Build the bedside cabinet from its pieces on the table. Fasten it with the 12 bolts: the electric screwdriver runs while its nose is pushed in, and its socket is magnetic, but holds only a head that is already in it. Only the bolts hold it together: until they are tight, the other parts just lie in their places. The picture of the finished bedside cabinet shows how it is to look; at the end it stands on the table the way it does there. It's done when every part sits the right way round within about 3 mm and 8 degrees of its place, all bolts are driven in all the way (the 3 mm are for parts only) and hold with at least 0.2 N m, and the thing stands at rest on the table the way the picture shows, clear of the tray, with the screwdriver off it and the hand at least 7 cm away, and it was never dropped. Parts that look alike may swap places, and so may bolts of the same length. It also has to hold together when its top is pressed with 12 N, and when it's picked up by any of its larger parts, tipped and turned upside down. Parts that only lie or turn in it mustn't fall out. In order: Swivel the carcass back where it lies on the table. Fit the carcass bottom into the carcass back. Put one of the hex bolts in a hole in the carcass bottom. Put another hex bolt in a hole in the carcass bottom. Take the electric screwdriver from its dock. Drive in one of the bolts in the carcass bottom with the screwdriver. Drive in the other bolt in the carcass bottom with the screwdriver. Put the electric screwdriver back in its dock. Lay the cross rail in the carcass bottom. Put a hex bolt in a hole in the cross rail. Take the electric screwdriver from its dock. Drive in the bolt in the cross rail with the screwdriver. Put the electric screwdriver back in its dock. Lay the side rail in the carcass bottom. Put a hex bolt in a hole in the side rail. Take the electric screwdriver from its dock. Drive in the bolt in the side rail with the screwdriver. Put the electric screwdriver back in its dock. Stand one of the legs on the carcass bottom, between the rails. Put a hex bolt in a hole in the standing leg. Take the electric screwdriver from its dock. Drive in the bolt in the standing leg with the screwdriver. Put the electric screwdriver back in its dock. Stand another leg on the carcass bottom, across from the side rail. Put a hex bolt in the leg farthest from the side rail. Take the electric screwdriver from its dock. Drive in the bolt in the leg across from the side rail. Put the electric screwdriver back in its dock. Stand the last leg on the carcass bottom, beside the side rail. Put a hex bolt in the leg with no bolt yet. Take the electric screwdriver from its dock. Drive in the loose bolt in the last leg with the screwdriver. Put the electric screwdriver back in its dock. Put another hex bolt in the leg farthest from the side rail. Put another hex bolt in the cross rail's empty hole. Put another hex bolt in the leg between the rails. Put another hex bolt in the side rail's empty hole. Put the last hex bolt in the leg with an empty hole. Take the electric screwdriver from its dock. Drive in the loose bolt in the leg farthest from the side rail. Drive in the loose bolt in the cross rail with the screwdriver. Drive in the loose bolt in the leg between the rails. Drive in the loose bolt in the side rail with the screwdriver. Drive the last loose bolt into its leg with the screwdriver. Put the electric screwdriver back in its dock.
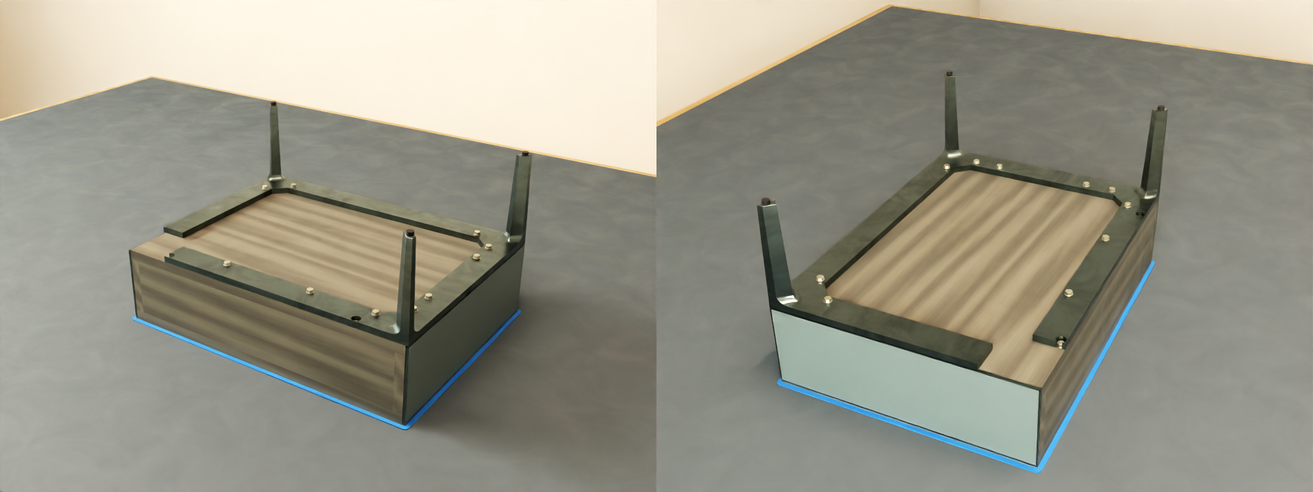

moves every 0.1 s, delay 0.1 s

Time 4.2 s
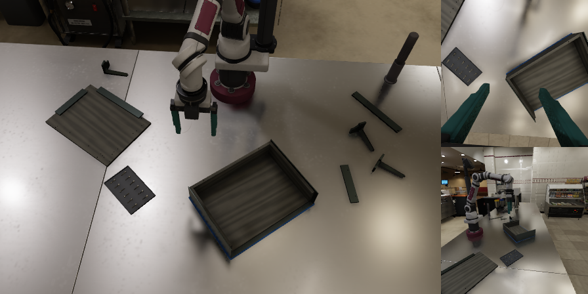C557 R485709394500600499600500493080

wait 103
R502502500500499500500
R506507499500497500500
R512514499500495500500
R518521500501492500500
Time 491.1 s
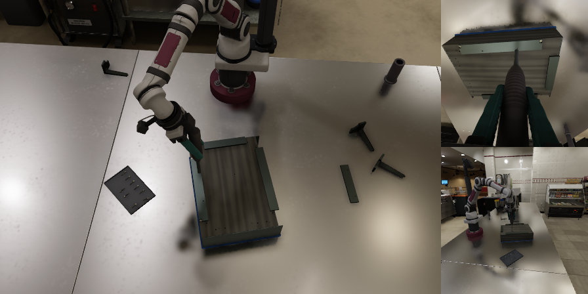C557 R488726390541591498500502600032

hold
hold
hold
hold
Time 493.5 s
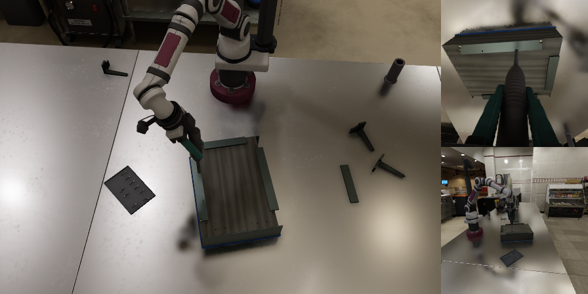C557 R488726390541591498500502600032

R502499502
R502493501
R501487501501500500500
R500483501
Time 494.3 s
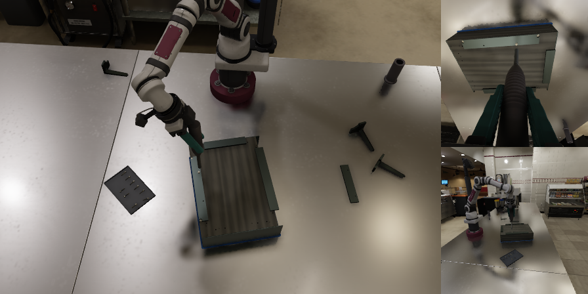C557 R488719391542591499500501600032

R500503500
R500503500
R500501500
hold
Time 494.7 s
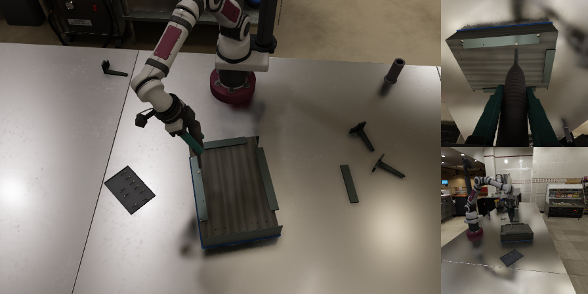C557 R488719391542591499500501600032

hold
hold
hold
hold
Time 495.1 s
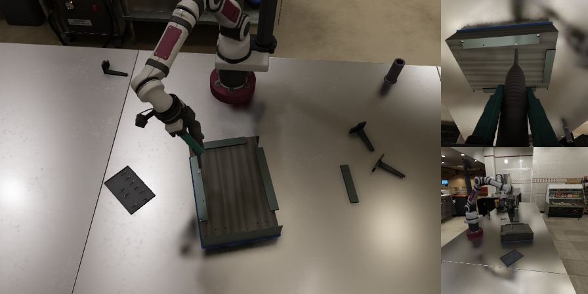C557 R488719391542591499500500600032

hold
hold
hold
hold
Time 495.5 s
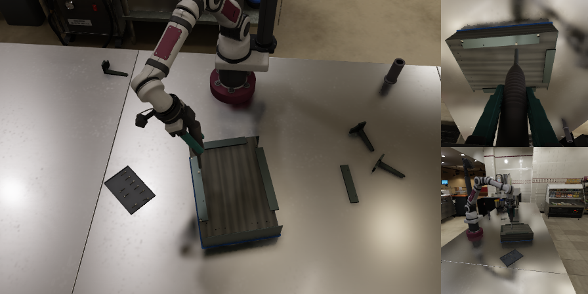C557 R488719391542591499500500600032

hold
hold
hold
hold
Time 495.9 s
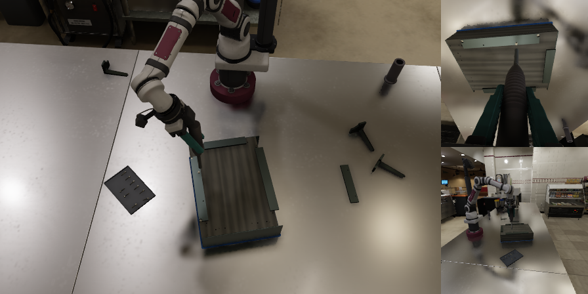C557 R488719391542591499500500600032

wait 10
R500500500
R500504500
R499507499
R499507499
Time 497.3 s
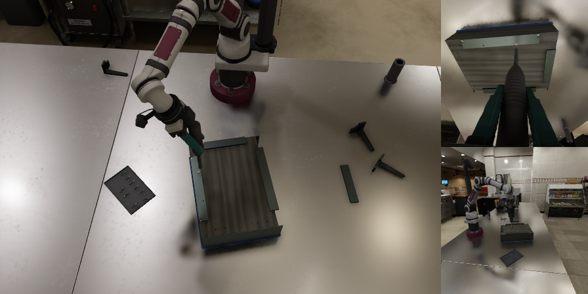C557 R488721391542591499500500600032

R499505500
hold
R500500500
R500501500
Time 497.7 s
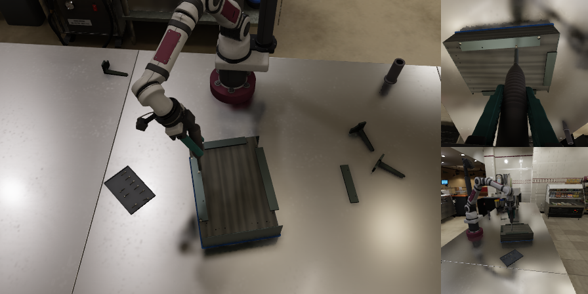C557 R488723391542591499501500600032

R500502500
R500502500
R500502500
hold
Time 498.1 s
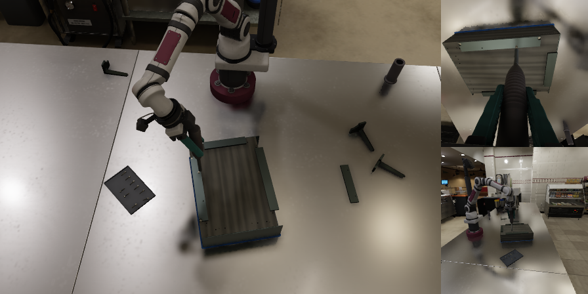C557 R488724391542591499500501600032

R500501500
R500502500
R500503500
R500503500
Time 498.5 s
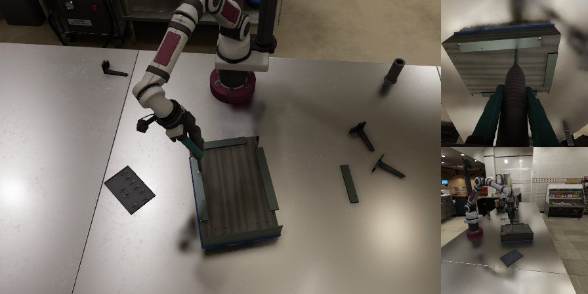C557 R488725391542591499500500600032

hold
R500502500
R499503500
hold
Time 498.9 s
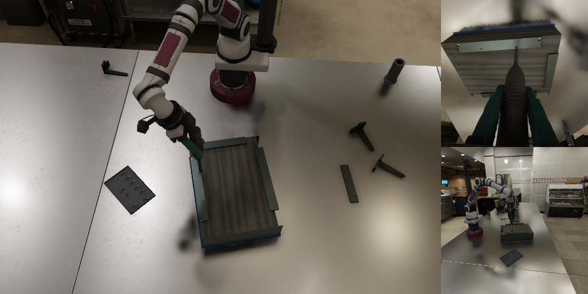C557 R488725391542591499501500600032

hold
R500502500
R501503501
hold
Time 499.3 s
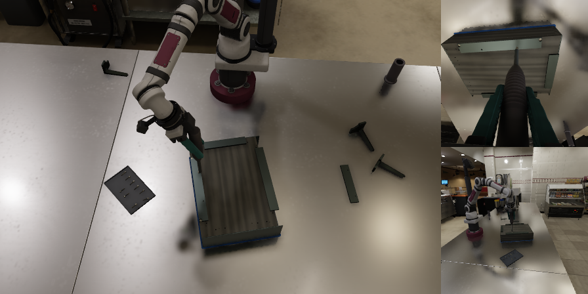C557 R488726391542591499501501600032

hold
R500503501
hold
hold
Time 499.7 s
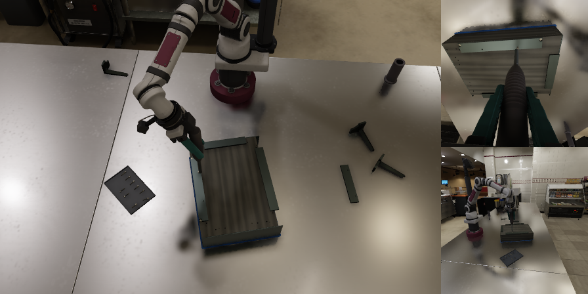C557 R488726390542591498500502600032

R500503501
hold
hold
R501504501
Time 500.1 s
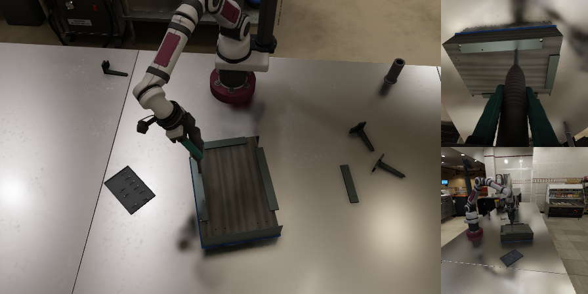C557 R488726390542591498500502600032

hold
hold
R501503502
hold
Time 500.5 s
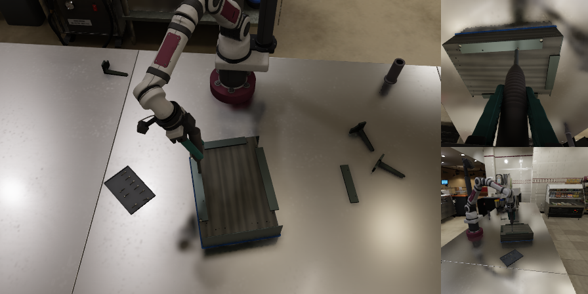C557 R488726390542591498500502600032

hold
hold
hold
R501504502
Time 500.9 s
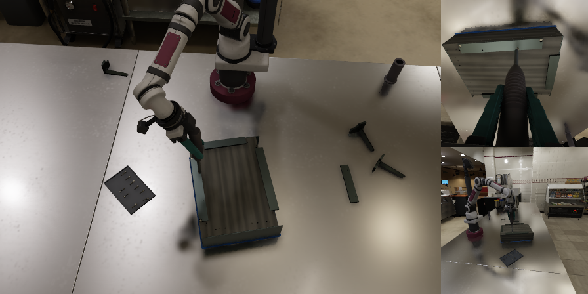C557 R488726390542591498500502600032

hold
hold
hold
hold
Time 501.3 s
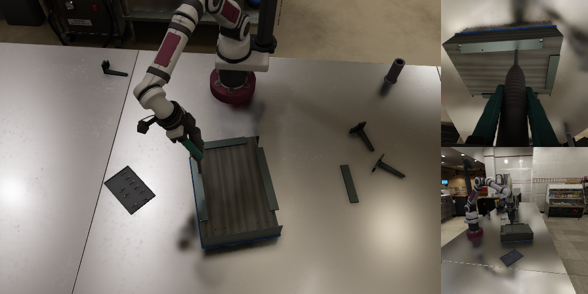C557 R488726390542591498500502600032

hold
R500504501
hold
hold
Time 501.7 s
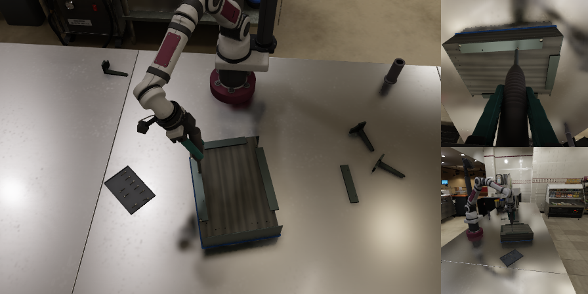C557 R488726390542591498500502600032

R501503502
hold
hold
hold
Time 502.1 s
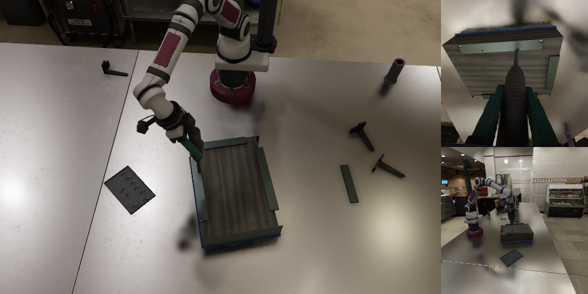C557 R488726390542591498500502600032

hold
hold
hold
hold
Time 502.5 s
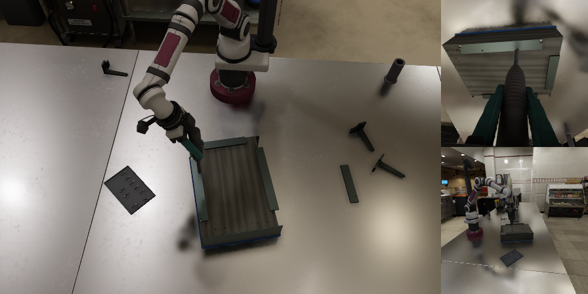C557 R488726390542591498500502600032

hold
hold
hold
hold
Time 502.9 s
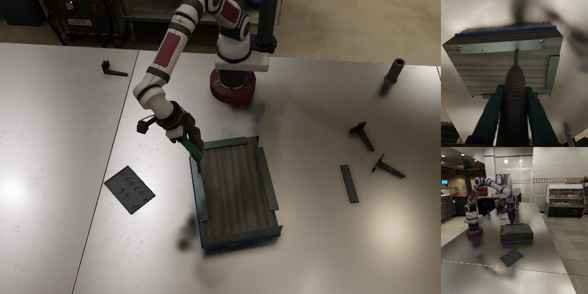C557 R488726390542591498500502600032

hold
hold
hold
hold
